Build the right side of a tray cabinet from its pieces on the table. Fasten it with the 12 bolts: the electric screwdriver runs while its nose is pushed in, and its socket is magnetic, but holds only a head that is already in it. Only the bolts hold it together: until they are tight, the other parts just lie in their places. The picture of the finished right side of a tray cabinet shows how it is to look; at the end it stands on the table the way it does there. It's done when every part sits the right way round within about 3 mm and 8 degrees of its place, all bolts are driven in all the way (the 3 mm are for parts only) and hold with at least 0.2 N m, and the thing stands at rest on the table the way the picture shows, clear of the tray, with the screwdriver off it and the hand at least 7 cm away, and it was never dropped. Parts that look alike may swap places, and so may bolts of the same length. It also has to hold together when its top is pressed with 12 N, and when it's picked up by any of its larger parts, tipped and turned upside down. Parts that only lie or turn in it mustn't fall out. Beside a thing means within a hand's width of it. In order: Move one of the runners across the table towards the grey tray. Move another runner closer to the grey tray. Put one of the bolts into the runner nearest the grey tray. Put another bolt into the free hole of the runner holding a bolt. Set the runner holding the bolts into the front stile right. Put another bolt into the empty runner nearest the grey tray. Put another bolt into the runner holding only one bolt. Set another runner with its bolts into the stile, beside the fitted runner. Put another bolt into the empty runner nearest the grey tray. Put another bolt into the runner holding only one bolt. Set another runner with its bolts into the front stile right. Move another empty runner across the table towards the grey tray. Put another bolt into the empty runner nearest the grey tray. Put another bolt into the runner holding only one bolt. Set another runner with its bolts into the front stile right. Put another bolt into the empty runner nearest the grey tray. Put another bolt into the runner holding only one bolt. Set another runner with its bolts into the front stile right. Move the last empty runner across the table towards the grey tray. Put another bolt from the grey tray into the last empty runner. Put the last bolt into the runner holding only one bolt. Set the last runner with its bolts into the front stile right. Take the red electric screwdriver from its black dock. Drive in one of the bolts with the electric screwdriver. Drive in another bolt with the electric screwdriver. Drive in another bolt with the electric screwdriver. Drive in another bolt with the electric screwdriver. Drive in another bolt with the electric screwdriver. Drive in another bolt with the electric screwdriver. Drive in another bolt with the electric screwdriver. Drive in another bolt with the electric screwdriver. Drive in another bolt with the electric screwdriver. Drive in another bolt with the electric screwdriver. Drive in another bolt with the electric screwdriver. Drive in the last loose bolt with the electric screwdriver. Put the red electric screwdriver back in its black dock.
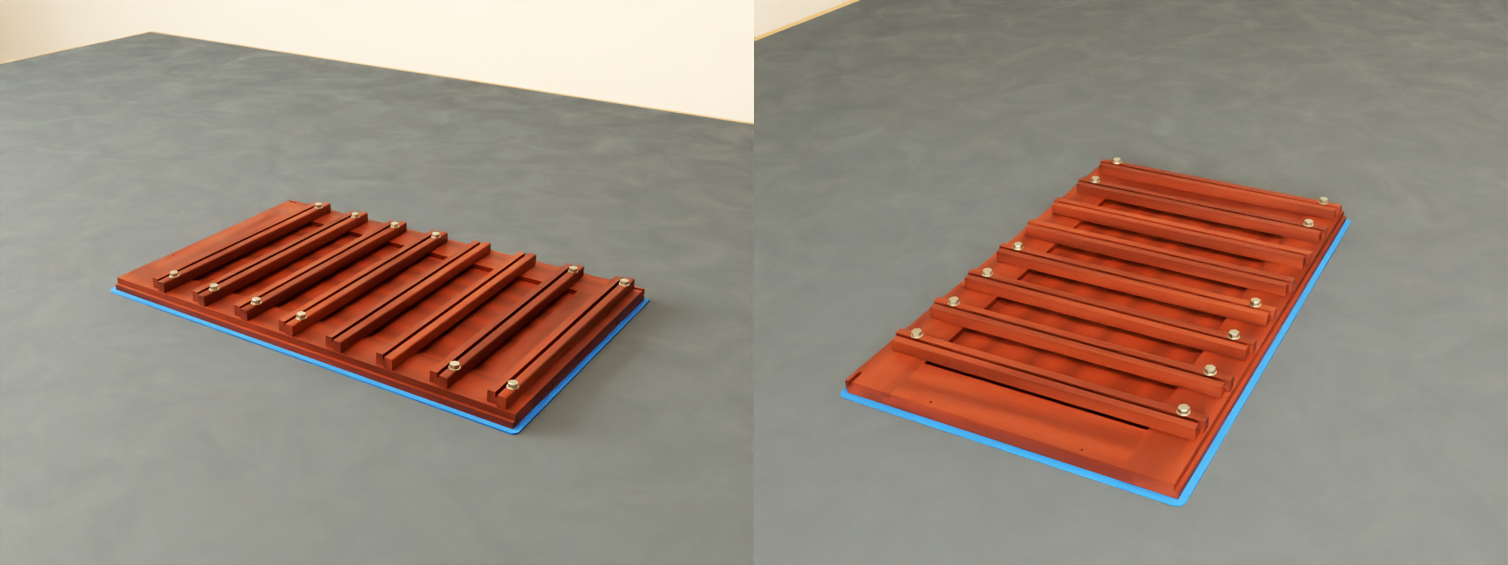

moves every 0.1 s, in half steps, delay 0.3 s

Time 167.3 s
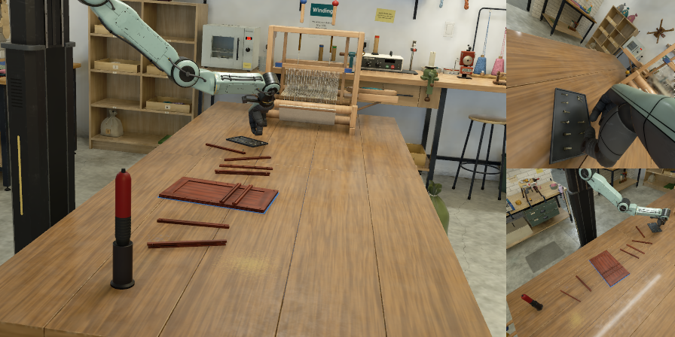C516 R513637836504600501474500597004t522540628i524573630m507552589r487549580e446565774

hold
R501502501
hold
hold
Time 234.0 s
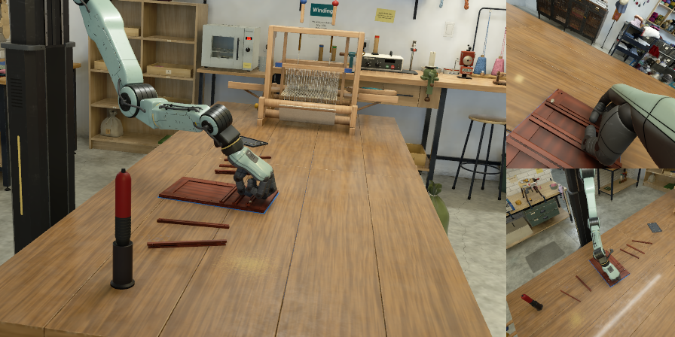C516 R511642651498598520597507477000t523543628i524570630m508553580r487550572e417586700

hold
hold
hold
hold
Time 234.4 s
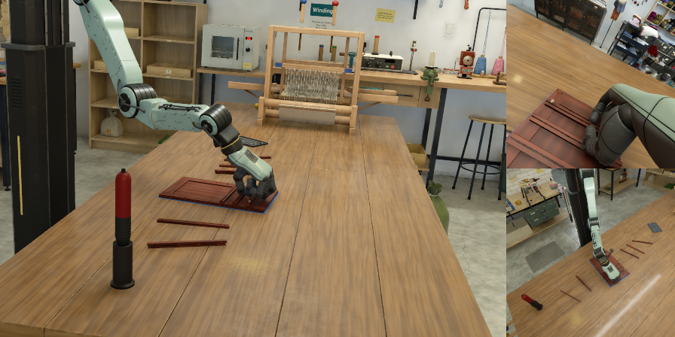C516 R511642651498598520597507476000t523543628i524570630m508553580r487550572e417586700

hold
hold
hold
hold
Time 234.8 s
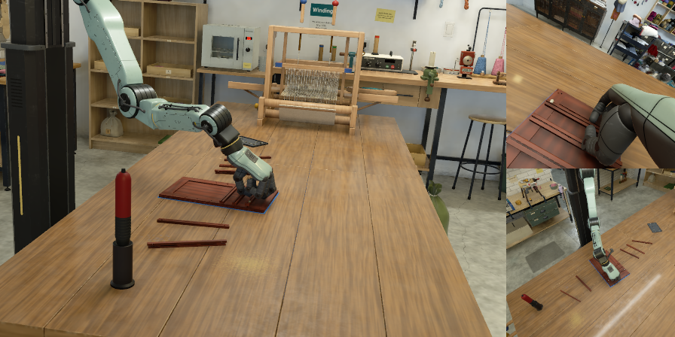C516 R511642651498598520597507476000t523543628i524570630m508553580r487550572e417586700

hold
hold
hold
R500502500
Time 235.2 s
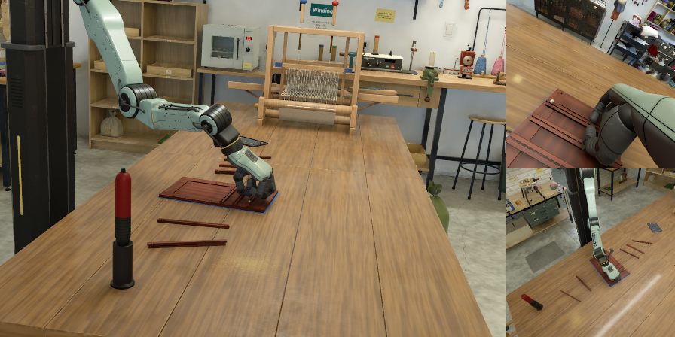C516 R511642651498598520597507476000t523543628i524570630m508553580r487550572e417586700

R500504500
hold
hold
hold
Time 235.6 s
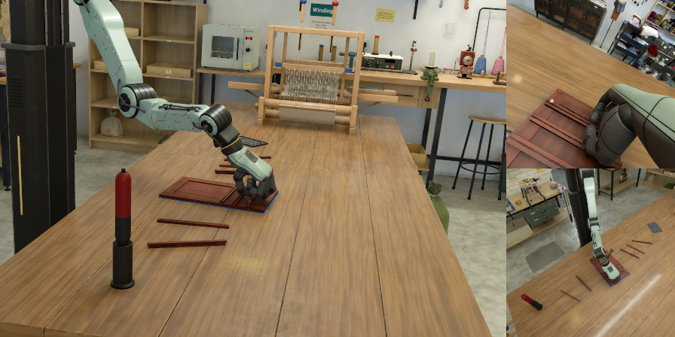C516 R511643651498598520597507476000t523543628i524570630m508553580r487550572e417586700

hold
hold
hold
Rt500501500i500499500
